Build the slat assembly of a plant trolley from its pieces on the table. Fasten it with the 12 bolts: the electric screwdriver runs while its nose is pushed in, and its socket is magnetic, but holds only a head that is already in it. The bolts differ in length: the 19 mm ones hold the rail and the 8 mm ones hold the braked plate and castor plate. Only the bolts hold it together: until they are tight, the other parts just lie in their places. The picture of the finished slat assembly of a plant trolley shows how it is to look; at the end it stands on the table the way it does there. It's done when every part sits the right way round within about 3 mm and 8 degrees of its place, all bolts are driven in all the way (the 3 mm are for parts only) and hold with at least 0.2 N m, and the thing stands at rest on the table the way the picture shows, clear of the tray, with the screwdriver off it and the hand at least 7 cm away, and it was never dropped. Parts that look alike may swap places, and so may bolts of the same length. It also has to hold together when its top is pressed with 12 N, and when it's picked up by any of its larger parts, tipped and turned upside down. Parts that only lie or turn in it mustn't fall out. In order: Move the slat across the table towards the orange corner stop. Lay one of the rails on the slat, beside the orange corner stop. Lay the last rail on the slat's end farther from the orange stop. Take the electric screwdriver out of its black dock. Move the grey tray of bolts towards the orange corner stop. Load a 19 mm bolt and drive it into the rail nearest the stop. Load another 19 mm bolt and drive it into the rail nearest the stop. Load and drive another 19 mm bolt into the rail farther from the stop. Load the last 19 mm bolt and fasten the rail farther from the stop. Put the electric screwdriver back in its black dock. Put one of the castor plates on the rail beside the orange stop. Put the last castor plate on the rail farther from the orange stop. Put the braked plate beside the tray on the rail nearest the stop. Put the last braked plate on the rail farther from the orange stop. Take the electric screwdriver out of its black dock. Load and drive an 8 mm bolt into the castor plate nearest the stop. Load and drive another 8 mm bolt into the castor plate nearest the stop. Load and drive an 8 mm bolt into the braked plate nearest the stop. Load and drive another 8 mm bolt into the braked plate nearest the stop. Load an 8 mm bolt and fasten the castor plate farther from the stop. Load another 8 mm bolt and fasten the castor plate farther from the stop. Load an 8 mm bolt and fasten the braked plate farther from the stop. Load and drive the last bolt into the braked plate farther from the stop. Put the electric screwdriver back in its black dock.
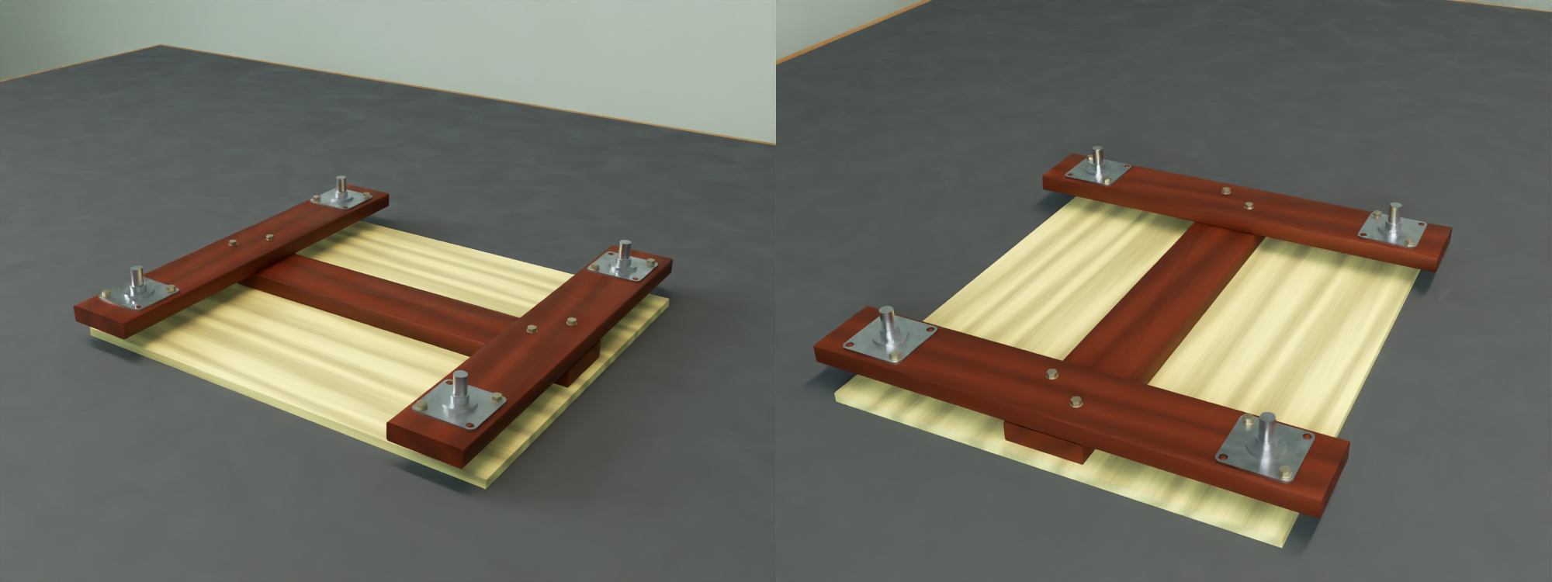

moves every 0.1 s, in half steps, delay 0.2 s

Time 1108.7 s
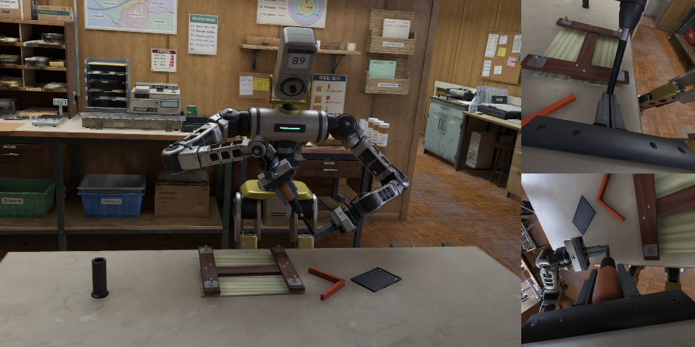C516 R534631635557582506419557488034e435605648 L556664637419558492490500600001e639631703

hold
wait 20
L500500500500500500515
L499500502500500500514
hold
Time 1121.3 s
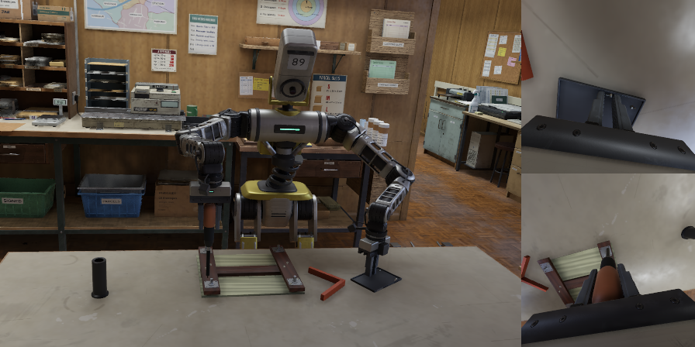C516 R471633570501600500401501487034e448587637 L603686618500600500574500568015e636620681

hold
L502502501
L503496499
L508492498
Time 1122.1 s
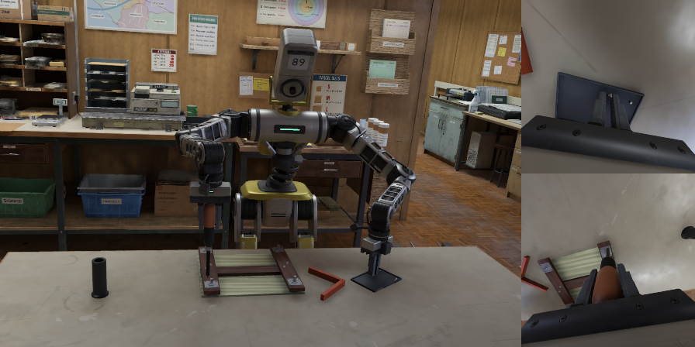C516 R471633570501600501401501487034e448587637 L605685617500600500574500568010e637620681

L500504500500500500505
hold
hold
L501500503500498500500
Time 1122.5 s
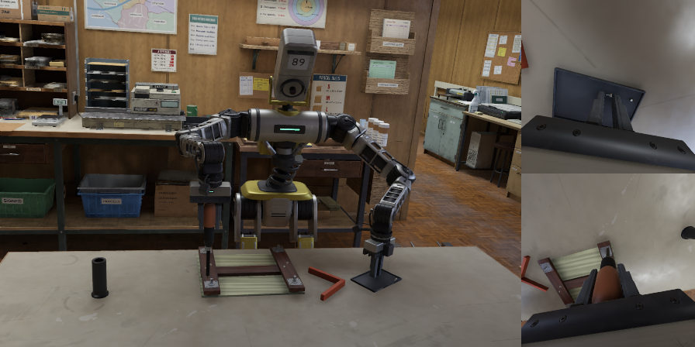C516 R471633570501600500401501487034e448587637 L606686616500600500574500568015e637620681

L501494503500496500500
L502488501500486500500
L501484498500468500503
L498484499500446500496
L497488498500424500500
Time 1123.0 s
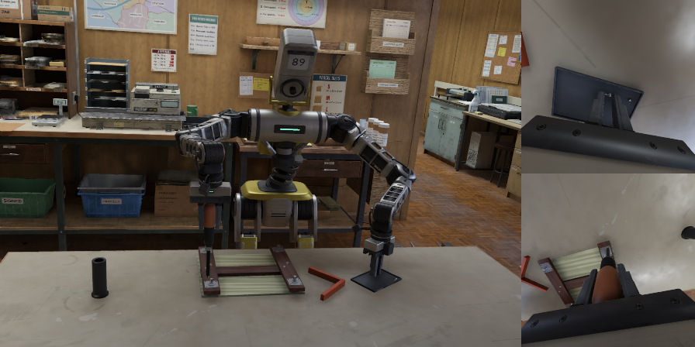C516 R471633570501600501401501487034e448587637 L607685617500600500570500571015e637619681

L498494499500410500494
L498496499500404500500
L498498499500404500500
L497498498500402500500e488520504
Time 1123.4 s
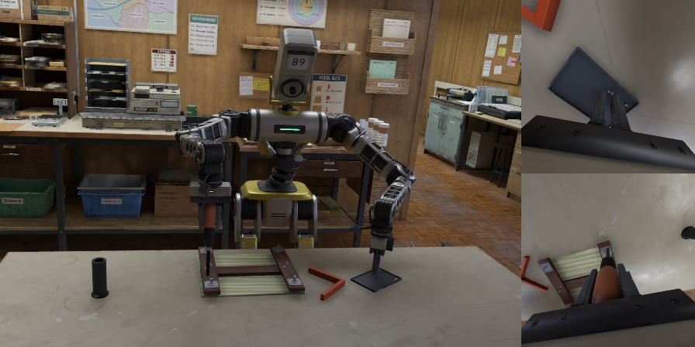C516 R471633570501600501401501487034e448587637 L606683616500600500526500597010e637620681

L497498498500402500500
L497498498500402500500
L498498499498402499500
L497498501500402500500
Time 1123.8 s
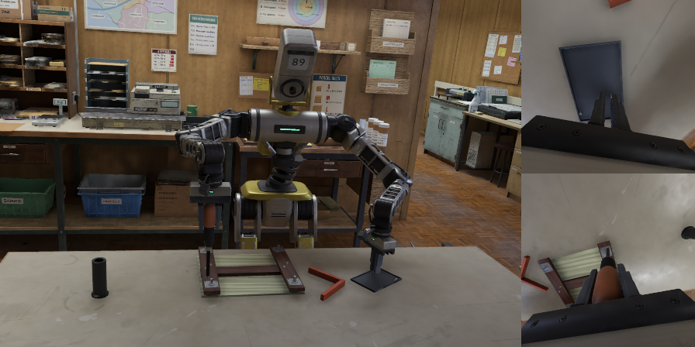C516 R471633570501600501401501487034e448587637 L606682616500600500456500590010e635624682

L497498501500402500500
L498498499500400500500
L498496499500402500500e481522504
L497498501500402500500
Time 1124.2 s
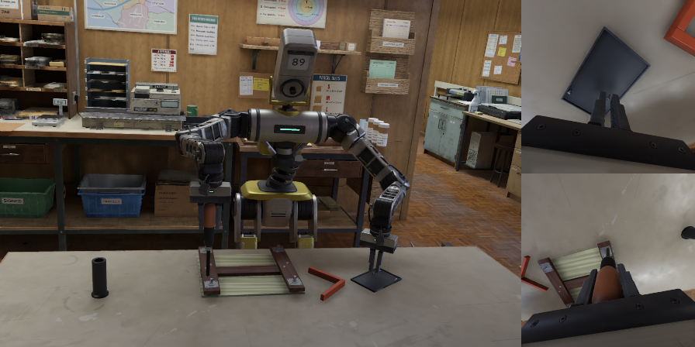C516 R471633570501600501401501487034e448587637 L605682616500600500407500537010e632627683

L497498501500402500500
L497498498500402500500
L498498499501402498500
L498498499501402498500e489508498
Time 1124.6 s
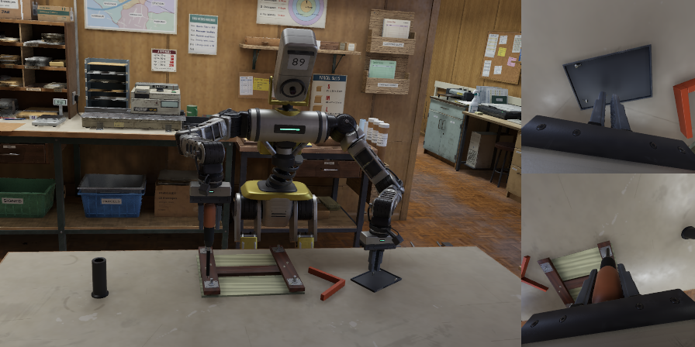C516 R471633570501600500401501487034e448587637 L605681616499600500406499466010e629631684

L498498499500402500500e501498498
L498498499500402500500
L498498499500402500500e498500499
L496500499500402500500e499498497
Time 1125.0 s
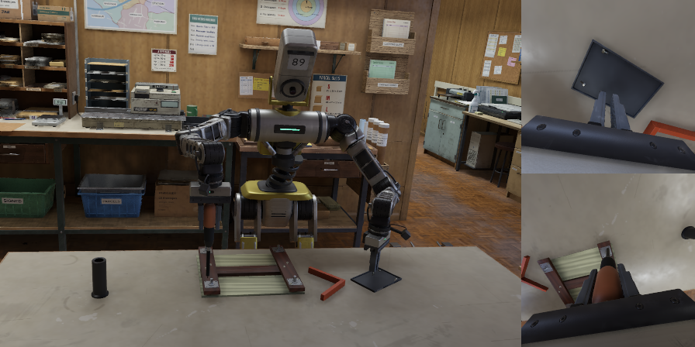C516 R471633570501600501401501487034e448587637 L604681615500600500453500412010e627633684

L497498498500402500500e502494497
L496498499500402500500
L497498498500404500500
L496498499500414500500
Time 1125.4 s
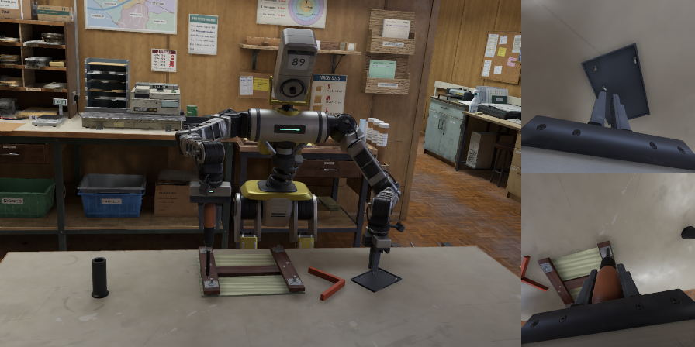C516 R472633570501600500401501487034e448587637 L603680615499600500523500403010e626633683

L498498499500430500500
L500498500500452500500
L500500500500472500500
hold
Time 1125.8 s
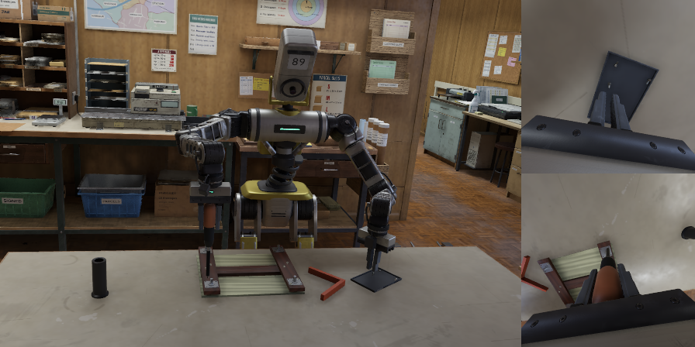C516 R471633570501600501401501487034e448587637 L603680615500600500576500435010e622636683

hold
hold
hold
hold
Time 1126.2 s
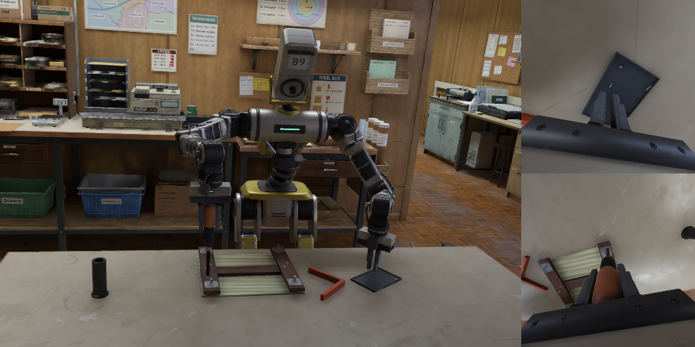C516 R471633570501600501401501487034e448587637 L603680615500600500583500445010e621637683

hold
hold
hold
hold
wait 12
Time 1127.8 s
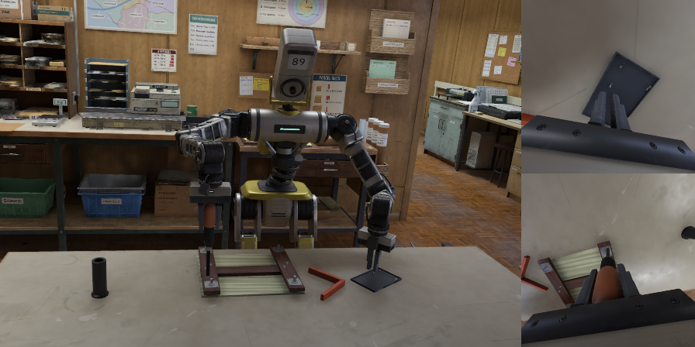C516 R471633570501600501401501487034e448587637 L603680615500600500583500445010e622637683

hold
hold
hold
hold
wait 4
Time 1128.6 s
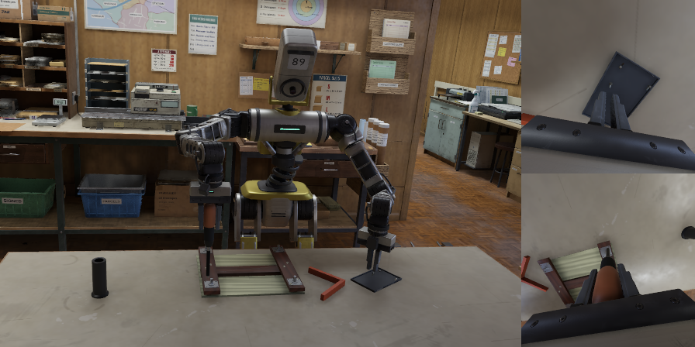C516 R471633570501600501401501487034e448587637 L603680615500600500583500445010e622637683

hold
hold
hold
hold
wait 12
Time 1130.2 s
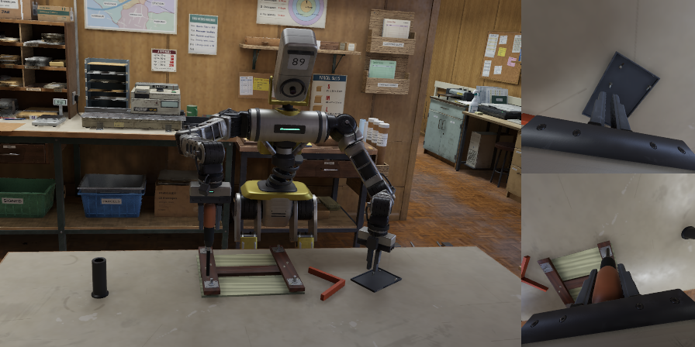C516 R471633570501600501401501487034e448587637 L603680615500600500583500445010e622637683

hold
hold
hold
hold
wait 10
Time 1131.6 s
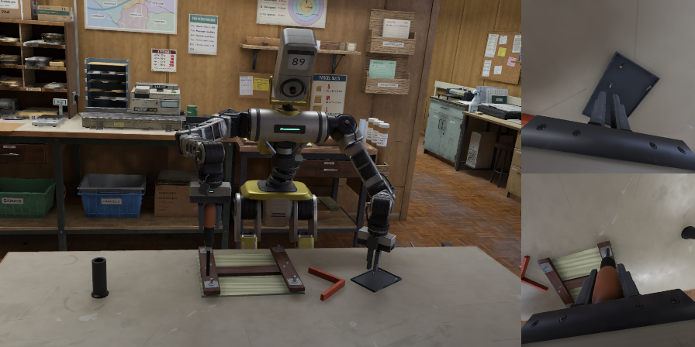C516 R471633570501600501401501487034e448587637 L603680615500600500583500445010e622637683

hold
hold
R500500500 L502502501
R500506500 L501508503
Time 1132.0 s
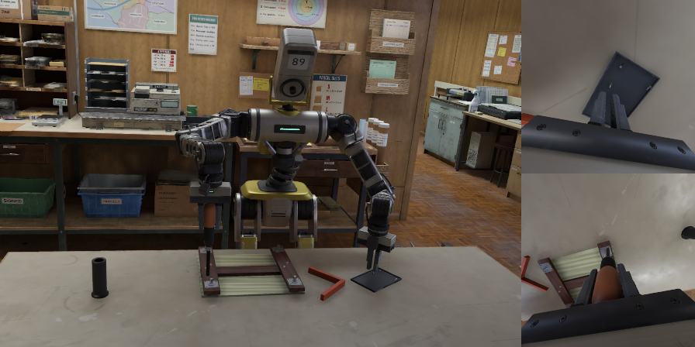C516 R471633570501600501401501487034e448587637 L603680615500600500583500445010e622637683

R499516502 L502514504
R499524502 L504520505500498500500
R498526503 L505522506
R498522503 L504520505
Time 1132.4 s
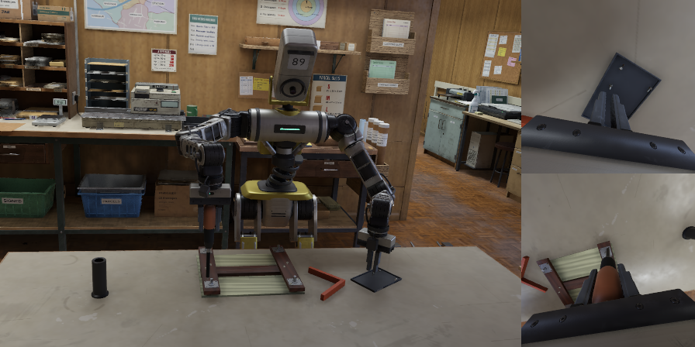C516 R471635570501600500401501487034e448588637 L603682615500600500583500445010e622637684

R499518502 L502514501
R499514502 L500510500
R499508502 L500508500
R498506503 L501506498
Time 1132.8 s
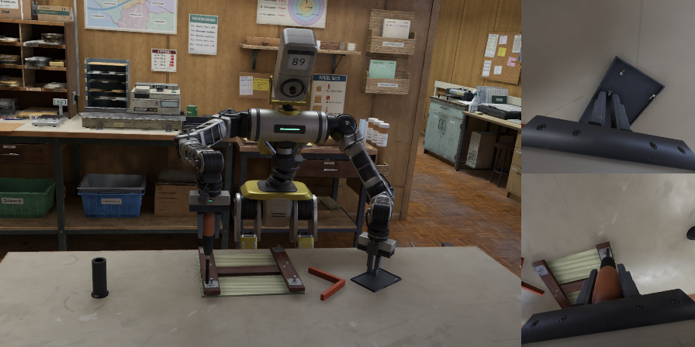C516 R471640570501600500401501487034e447590638 L604686616500600500584500445010e622638685

R499506502
hold
R502500501502500501500
hold
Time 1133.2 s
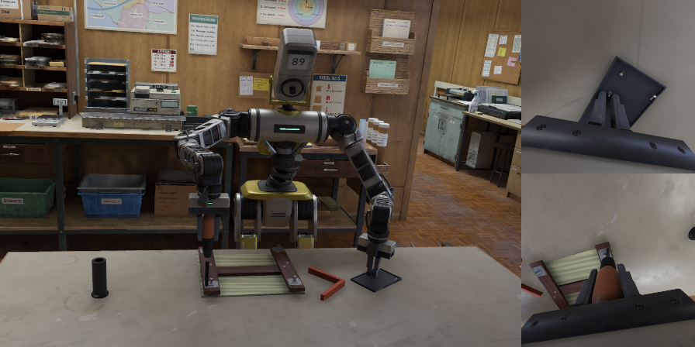C516 R471642570501600500401501487034e446591638 L604686616500600500584500445010e621638685

hold
hold
hold
hold
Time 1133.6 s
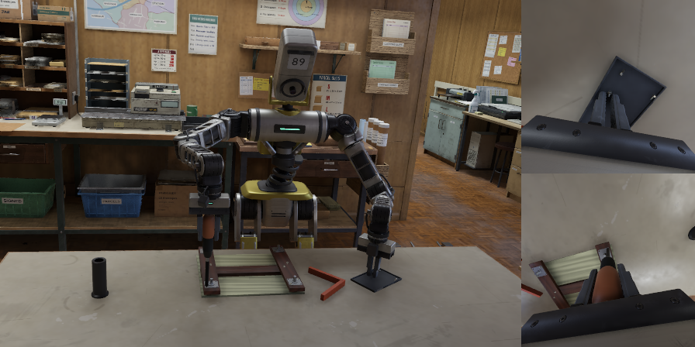C516 R471642570501600500401501487034e446591638 L604686616500600500584500445010e621638685

hold
hold
hold
hold
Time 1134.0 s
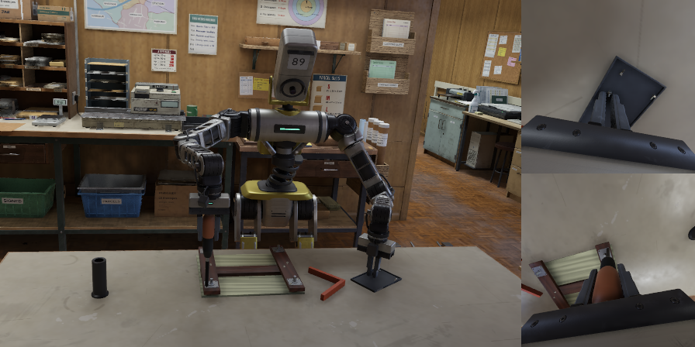C516 R471642570501600500401501487034e446591638 L604686616500600500584500445010e621638685

hold
hold
hold
hold
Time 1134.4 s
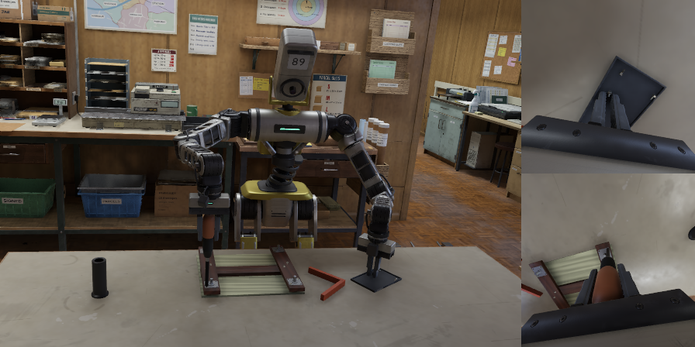C516 R471642570501600500401501487034e446591638 L604686616500600500584500445010e621638685

hold
hold
hold
hold
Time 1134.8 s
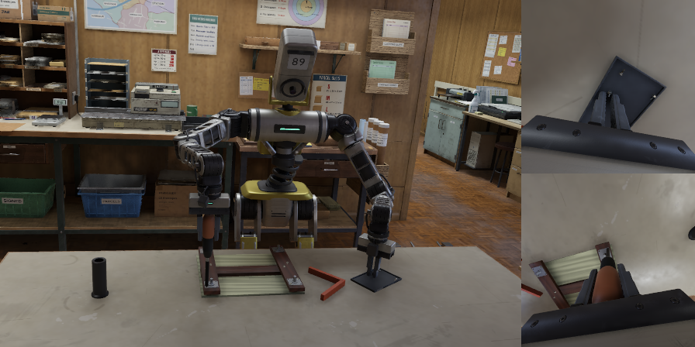C516 R471642570501600500401501487034e446591638 L604686616500600500584500445010e621638685

hold
hold
hold
hold
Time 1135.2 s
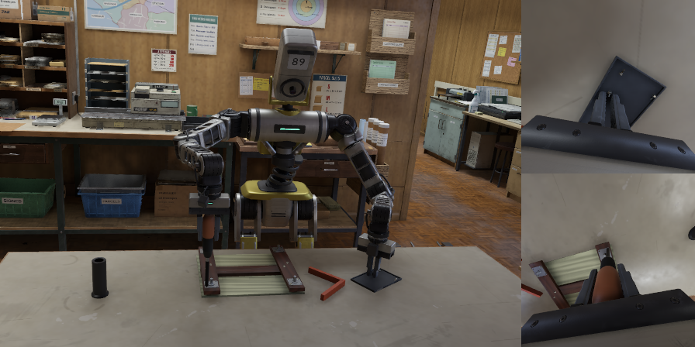C516 R471642570501600500401501487034e446591638 L604686616500600500584500445010e621638685

hold
hold
hold
hold
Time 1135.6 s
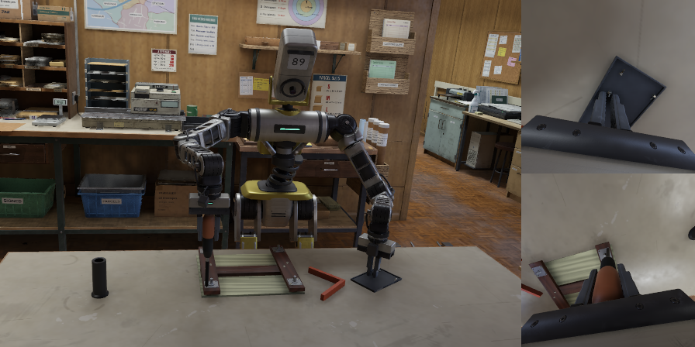C516 R471642570501600500401501487034e446591638 L604686616500600500584500445010e621638685

hold
hold
L501506498500500500490
hold
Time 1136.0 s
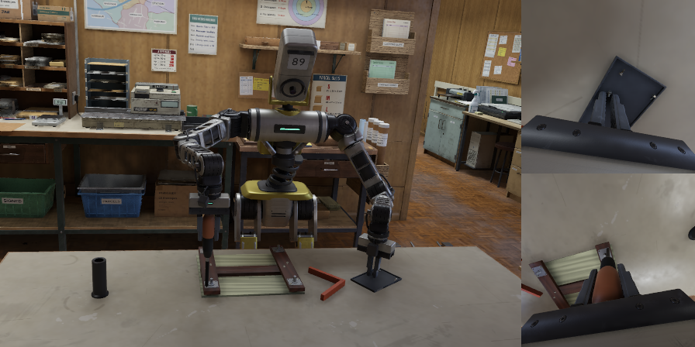C516 R471642570501600500401501487034e446591638 L604686616500600500584500445010e621638685

R500504500
R500508500 L499502502
R498512499 L500494500500502500500
R498512499 L493484500499510502500
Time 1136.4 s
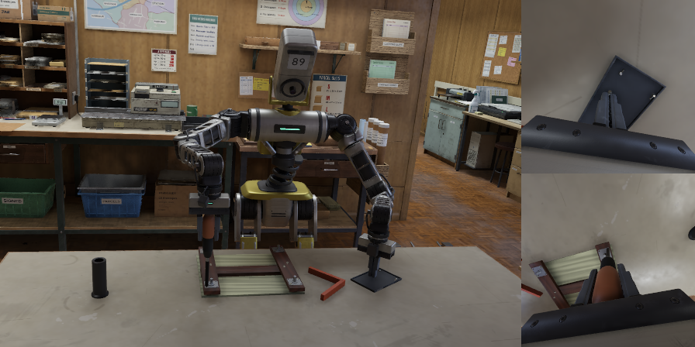C516 R471642570501600500401501487034e446591638 L604686615500600500584500445002e621638685

R500512500 L485472497498522506500
L471470497497540508500
L457470495495560511500
L446474494493574514500
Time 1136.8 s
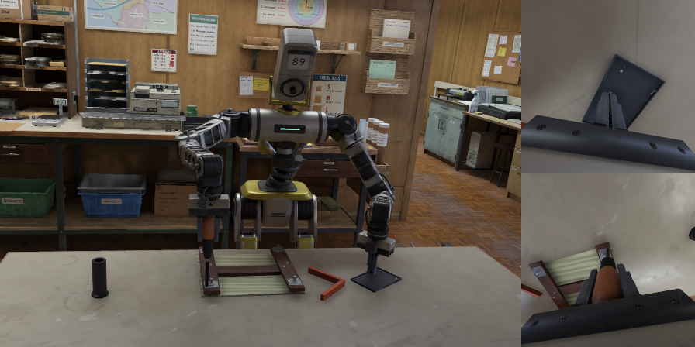C516 R471643570501600500401501487034e447591638 L603683616498600499579501439002e622637685

L441478494492582516500
R500510500 L438482494489586517500
L438480494484586516500
L437480493480586515500
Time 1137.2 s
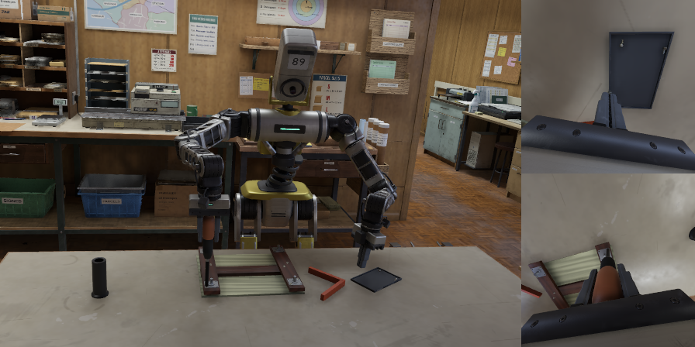C516 R471643570500600500401500487034e447591638 L592677615488599498538503408002e623635683

R500510500 L437482493479586517500
L436484495477584516500
L434486494473582515500
L434488494468582515500
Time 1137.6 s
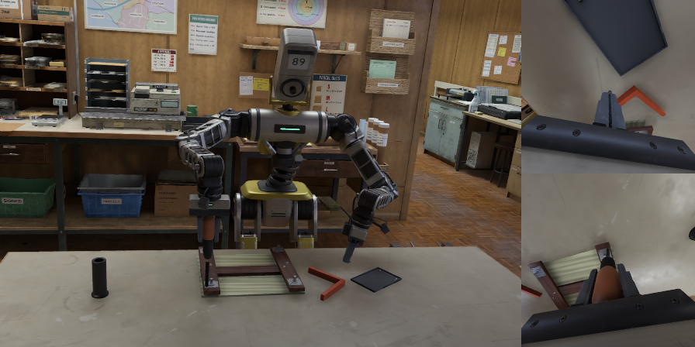C516 R471643570500600500401500487034e447591638 L578673614474597497476490404002e623633680

R497510501 L437490493467582514500
L438490494464582514500e485504490
R498510499 L436492498462580513500
L436494498459578513500
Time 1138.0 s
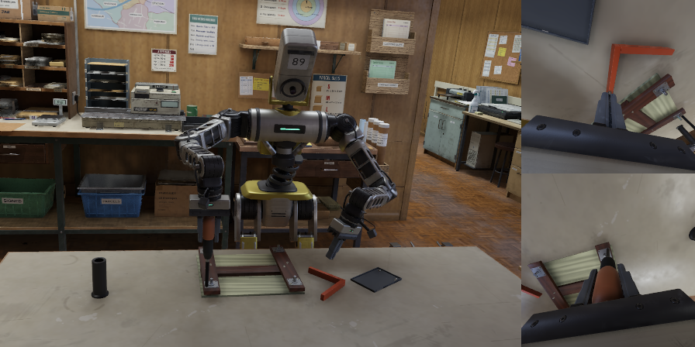C516 R471643570500600500401500487034e447591638 L565670612462592495428467439002e621632677

L437494496457578514500
L438496494454576514500
L438494492450574512500
R500510500 L438496492448572513500
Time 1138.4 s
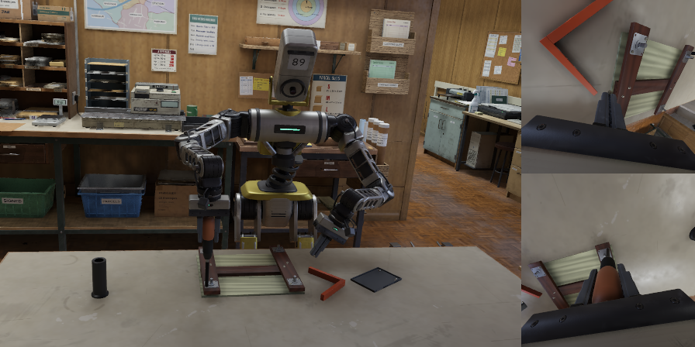C516 R471643570501600501401501487034e447592638 L551669612450586495414450501002e617633675

R498512499 L438496494446570512500
L440500495443568512500
R500510500 L438502492443566512500
L434506491447558510500
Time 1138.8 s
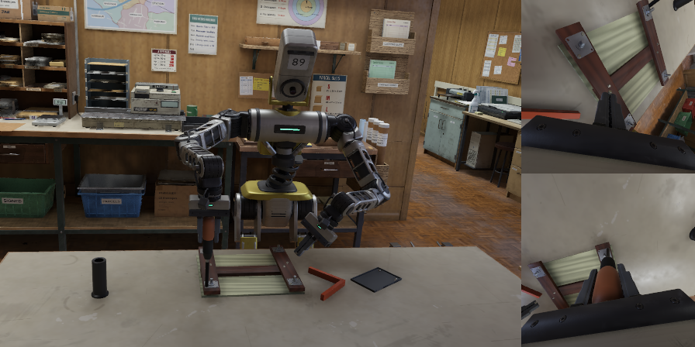C516 R471643570500600501401501487034e447592638 L538668611439579493436455562002e613633673

L427504489453548509500
L419508491464538507500
L409514491472526505500e431506484
L411520492481518504500
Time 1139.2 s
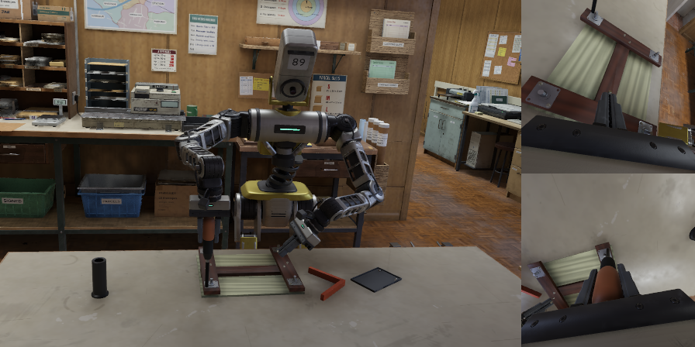C516 R471643570500600500401500487034e447592638 L523668609430571493473483595002e606634670

R499512502 L420524496486512503500
L440526495490506500500
L461530497494504501500
L479530498497502501500
